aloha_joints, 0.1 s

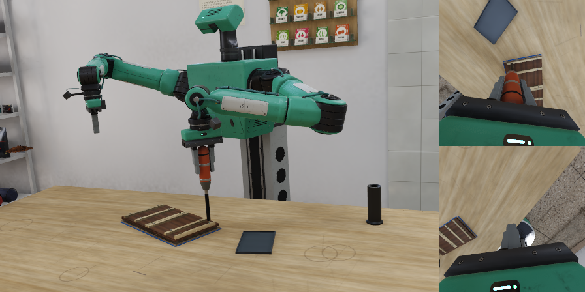R joints 122 56 -115 113 -74 85 77, 519 -291 273, 0 0 -100, -41 -91 0, 0. L joints 72 60 -65 111 85 -102 114, 535 327 199, 0 0 -100, 90 -43 0, 34. Torso joints 592. Base. Camera 1435 1323 528, -68 -70 -19, -70 71 -8
[1.253, 1.045, -1.127, 1.943, 1.477, -1.780, 1.982, 0.31, 2.125, 0.979, -2.014, 1.978, -1.284, 1.486, 1.346, 0.00, 0.592, 0.000, 0.000, 0.000]

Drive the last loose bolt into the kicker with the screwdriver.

[1.249, 1.046, -1.129, 1.945, 1.472, -1.774, 1.982, 0.00, 2.124, 0.978, -2.014, 1.977, -1.284, 1.486, 1.346, 0.00, 0.592, 0.000, 0.000, 0.000]
